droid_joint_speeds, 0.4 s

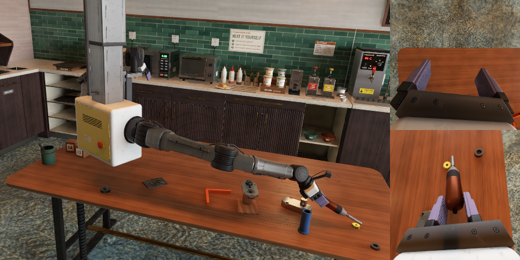R joints 78 79 -94 40 -101 33 29, 440 -928 134, 41 -61 -68, -82 -57 0, 36. L joints 111 59 -75 100 78 -100 51, 546 383 460, 56 15 -82, 26 -97 0, 94. Torso joints 242. Base. Camera -915 -1294 867, 73 60 -33, 65 -76 6

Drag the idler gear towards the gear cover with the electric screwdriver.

[-0.07, -0.04, -0.02, -0.04, 0.01, -0.04, 0.07, 1.00, 0.00, 0.00, 0.00, 0.00, 0.00, 0.00, 0.00, 0.00, 0.000, 0.000, 0.000, 0.000]
